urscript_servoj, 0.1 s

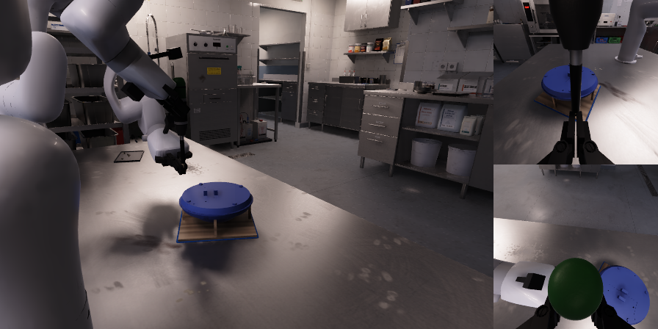R joints 47 2 19 121 -58 47 -83, 373 126 256, 70 10 -70, 14 -99 0, 33. L joints -27 15 20 147 75 71 -160, 386 153 95, -1 -95 -31, -100 1 0, 2. Camera 101 -587 343, 54 79 -30, 83 -56 1
servoj([0.8224, 0.0349, 0.3402, 2.1163, -1.0173, 0.8129, -1.4530]) # right
rq_move(160) # right
servoj([-0.4716, 0.2603, 0.3524, 2.5741, 1.3119, 1.2319, -2.7903]) # left
rq_move(249) # left

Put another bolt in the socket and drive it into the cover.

servoj([0.8217, 0.0357, 0.3390, 2.1213, -1.0259, 0.8059, -1.4432]) # right
rq_move(255) # right
servoj([-0.4622, 0.2965, 0.3496, 2.5146, 1.2285, 1.2549, -2.7625]) # left
rq_move(255) # left
